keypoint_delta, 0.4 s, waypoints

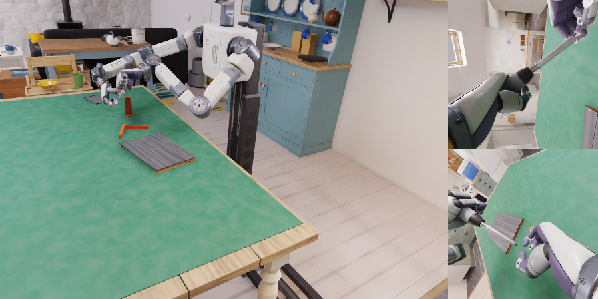R -495 586 1589, 93 31 -20, -31 40 -86, 3, tips 18 34 106, 18 60 108, 7 43 74, -10 41 66, -21 39 60. L -447 492 1441, -11 64 -76, 97 23 6, 0, tips 35 -65 103, 20 -39 66, 5 -38 66, -9 -34 61, -22 -34 58. Base. Camera 733, 3 46 89, 100 -6 0

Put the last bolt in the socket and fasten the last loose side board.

R512508491507503535489523480t498480510i497528514m500500500l499500500 L524517505490481487489482490t500499499i501493490m500492492r499492496l500492492 B500500500
